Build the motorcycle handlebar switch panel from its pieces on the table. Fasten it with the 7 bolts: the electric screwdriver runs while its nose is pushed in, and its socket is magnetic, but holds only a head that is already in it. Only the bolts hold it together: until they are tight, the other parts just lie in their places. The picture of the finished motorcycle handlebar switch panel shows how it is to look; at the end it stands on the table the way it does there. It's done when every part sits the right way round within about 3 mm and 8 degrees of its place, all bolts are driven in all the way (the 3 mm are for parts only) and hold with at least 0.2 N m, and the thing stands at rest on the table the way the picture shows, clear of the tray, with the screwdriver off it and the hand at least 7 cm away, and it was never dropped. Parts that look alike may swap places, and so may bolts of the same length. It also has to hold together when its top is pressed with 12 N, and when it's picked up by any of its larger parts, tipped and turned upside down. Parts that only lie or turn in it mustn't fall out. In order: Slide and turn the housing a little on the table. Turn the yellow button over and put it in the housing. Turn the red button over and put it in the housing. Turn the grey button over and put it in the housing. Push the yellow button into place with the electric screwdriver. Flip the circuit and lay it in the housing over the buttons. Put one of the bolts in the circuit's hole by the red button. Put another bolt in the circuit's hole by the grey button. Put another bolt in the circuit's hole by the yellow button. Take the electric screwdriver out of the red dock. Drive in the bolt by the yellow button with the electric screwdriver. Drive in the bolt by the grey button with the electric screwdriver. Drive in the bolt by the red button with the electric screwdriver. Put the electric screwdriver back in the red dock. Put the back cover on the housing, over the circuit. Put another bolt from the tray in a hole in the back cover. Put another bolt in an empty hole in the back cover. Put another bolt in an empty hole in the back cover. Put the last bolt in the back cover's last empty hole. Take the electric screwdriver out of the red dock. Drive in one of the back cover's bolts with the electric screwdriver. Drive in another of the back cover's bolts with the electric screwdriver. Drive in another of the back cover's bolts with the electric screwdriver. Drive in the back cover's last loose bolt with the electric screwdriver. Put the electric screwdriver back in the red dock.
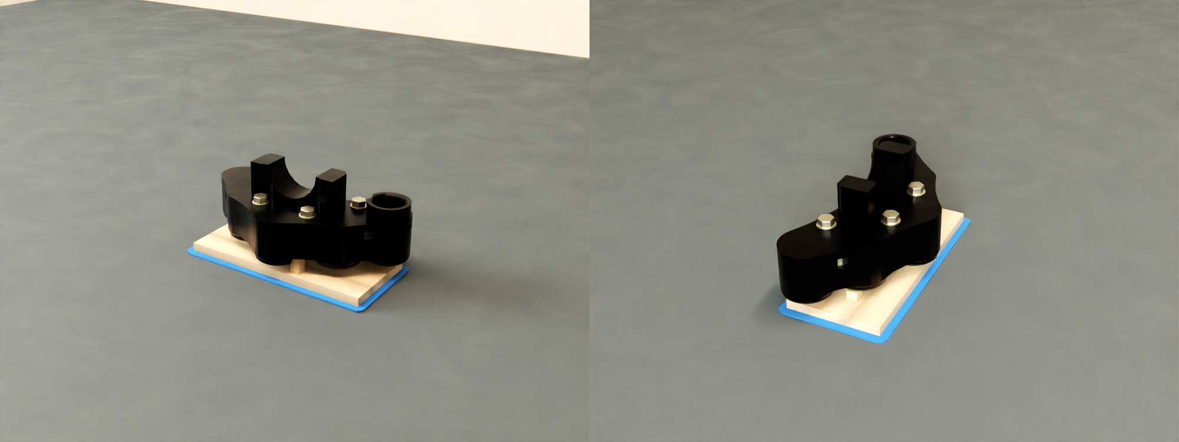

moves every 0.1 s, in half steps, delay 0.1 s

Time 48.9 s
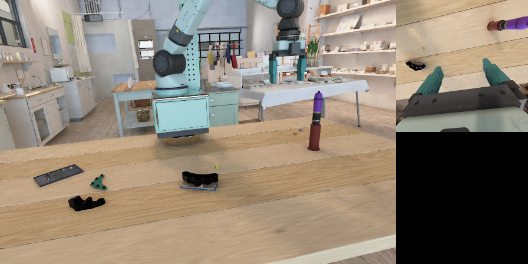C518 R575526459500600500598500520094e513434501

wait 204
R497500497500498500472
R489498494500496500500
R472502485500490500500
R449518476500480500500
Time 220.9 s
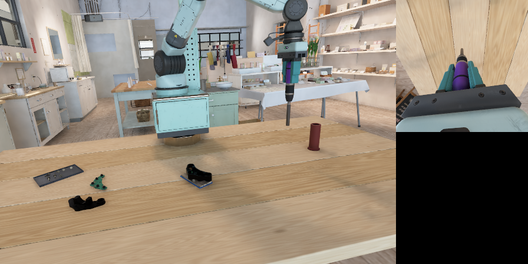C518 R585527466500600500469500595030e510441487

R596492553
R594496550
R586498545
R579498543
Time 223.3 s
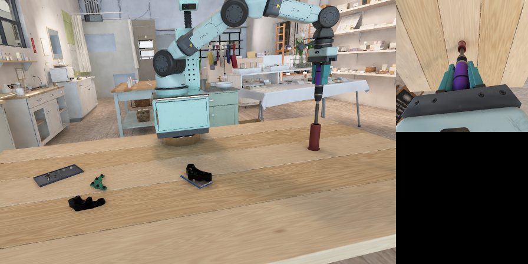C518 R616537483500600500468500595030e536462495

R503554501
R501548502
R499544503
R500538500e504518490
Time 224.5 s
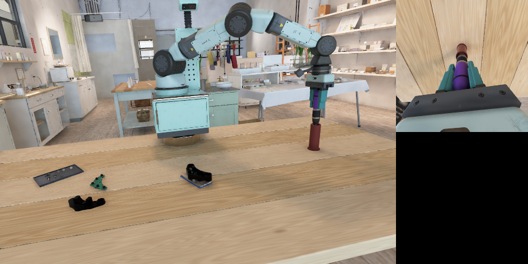C518 R616557483500600500468500595030e539470492

R500506500
hold
R500498500
hold
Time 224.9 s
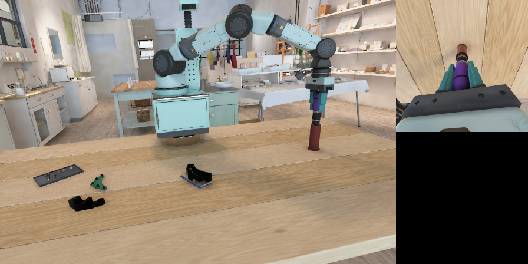C518 R616559483500600500468501595030e539471492

hold
hold
R500498500500500500526
R500500500
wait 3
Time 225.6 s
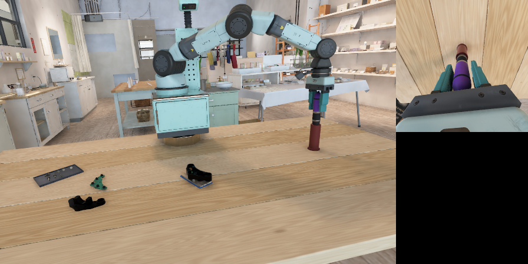C518 R616559483500600500468501595056e539471492

hold
hold
R500492500
R500480500
R503460501
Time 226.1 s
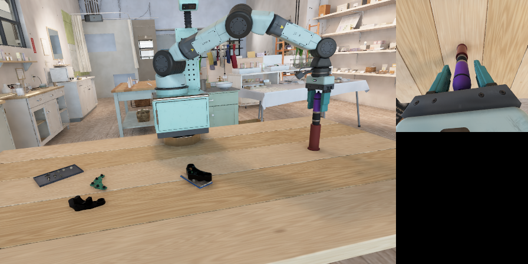C518 R616557483500600500468501595056e539470492

R501440502
R499428503
R498424501
R497434499
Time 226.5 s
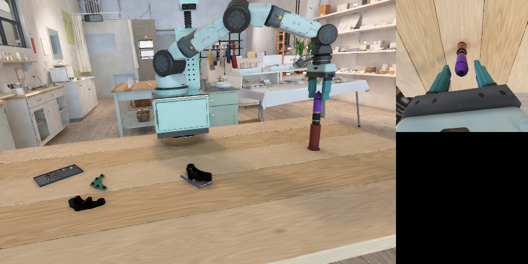C518 R616543484500600500468501595056e537464494

R499448498
R502464499
R502476499
R500486500
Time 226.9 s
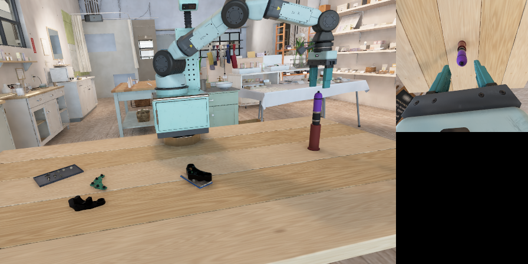C518 R616534483500600500468501595056e536461495

hold
R500500500
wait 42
R498500501500500500461
R490496498
